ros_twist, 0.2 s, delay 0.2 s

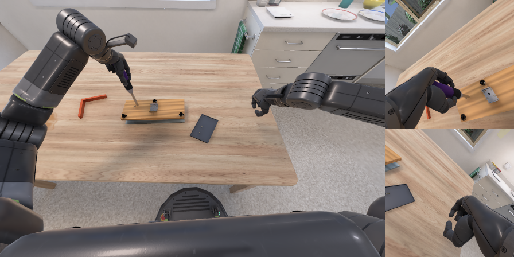R 441 -286 143, 0 0 -100, 100 0 0, 2, tips 18 34 107, 18 60 108, 7 43 74, -10 40 66, -21 39 60. L 576 241 213, -7 3 -100, -99 -13 7, 22, tips 15 -28 123, 24 -64 125, 5 -66 124, -10 -43 56, -22 -42 50. Base. Head -3 53. Camera 107 -5 559, 53 -4 -85, -6 -100 0

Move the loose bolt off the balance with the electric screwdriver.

right_twist: {linear: {x: 0.000, y: 0.000, z: 0.000}, angular: {x: 0.00, y: 0.00, z: 0.00}}
right_gripper: {position: 0.003}
right_thumb: {thumb_x: 0.000, thumb_y: 0.000, thumb_z: 0.000}
right_index: {index_x: 0.000, index_y: 0.000, index_z: 0.000}
right_middle: {middle_x: 0.000, middle_y: 0.000, middle_z: 0.000}
right_ring: {ring_x: 0.000, ring_y: 0.000, ring_z: 0.000}
right_little: {little_x: 0.000, little_y: 0.000, little_z: 0.000}
left_twist: {linear: {x: 0.002, y: 0.041, z: 0.001}, angular: {x: 0.00, y: 0.00, z: 0.00}}
left_gripper: {position: 0.007}
left_thumb: {thumb_x: 0.000, thumb_y: 0.000, thumb_z: 0.000}
left_index: {index_x: 0.000, index_y: 0.000, index_z: 0.000}
left_middle: {middle_x: 0.000, middle_y: 0.000, middle_z: 0.000}
left_ring: {ring_x: 0.000, ring_y: 0.000, ring_z: 0.000}
left_little: {little_x: 0.000, little_y: 0.000, little_z: 0.000}
cmd_vel: {linear: {x: 0.000, y: 0.000}, angular: {z: 0.00}}
head: {pan: 0.00, tilt: 0.00}
